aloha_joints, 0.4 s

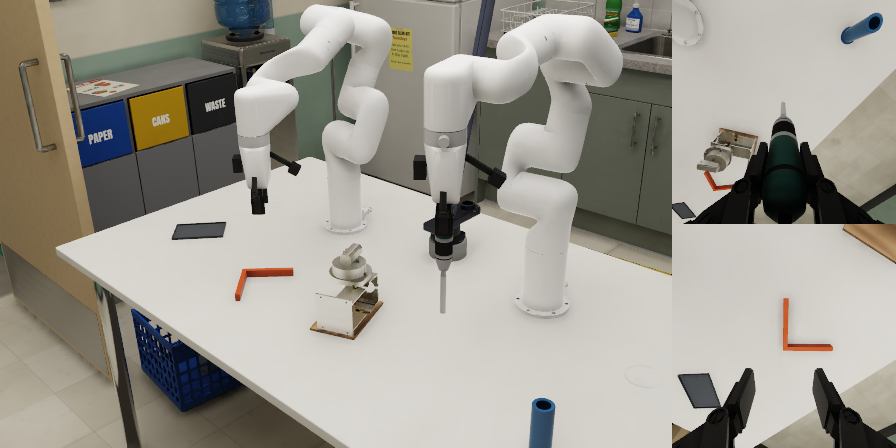R joints -10 -24 18 142 8 61 -132, 403 -270 210, 0 0 -100, 70 71 0, 60. L joints -7 -20 4 116 1 84 124, 434 340 355, 0 1 -100, 81 59 0, 33. Camera 1446 1161 953, -61 -67 -42, -73 69 -5
[-0.119, -0.350, 0.078, 2.026, 0.024, 1.464, 2.156, 0.37, -0.167, -0.412, 0.314, 2.478, 0.140, 1.064, -2.310, 0.68]

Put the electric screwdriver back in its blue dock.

[-0.237, -0.225, -0.026, 1.922, -0.009, 1.448, 2.208, 0.00, -0.167, -0.412, 0.314, 2.478, 0.140, 1.064, -2.310, 0.68]
